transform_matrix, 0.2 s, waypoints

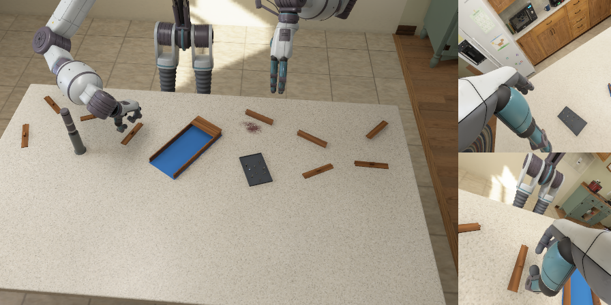R 461 -151 76, 0 0 -100, -87 49 0, 17, tips 24 32 133, 26 84 135, 8 54 93. L 521 417 440, 0 -1 -100, -100 0 0, 119, tips 21 14 152, 30 -130 154, 6 -130 154. Base. Camera 1633 339 1376, -63 -4 -77, -8 100 1
right matrix: -0.494 -0.869 0.000 0.461 -0.869 0.494 0.001 -0.151 0.000 0.001 -1.000 0.076; gripper: 0.017; thumb: 0.024 0.032 0.133; index: 0.026 0.084 0.135; middle: 0.008 0.054 0.093
left matrix: -0.001 -1.000 0.000 0.521 -1.000 0.001 -0.005 0.417 0.005 0.000 -1.000 0.440; gripper: 0.119; thumb: 0.021 0.014 0.152; index: 0.030 -0.130 0.154; middle: 0.006 -0.130 0.154
base: 0.000 0.000 0.000

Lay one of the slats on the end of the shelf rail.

right matrix: -0.417 -0.909 0.000 0.451 -0.909 0.417 0.001 -0.151 0.000 0.001 -1.000 0.050; thumb: 0.024 0.032 0.134
left matrix: -0.001 -1.000 0.000 0.520 -1.000 0.001 -0.006 0.417 0.006 0.000 -1.000 0.440
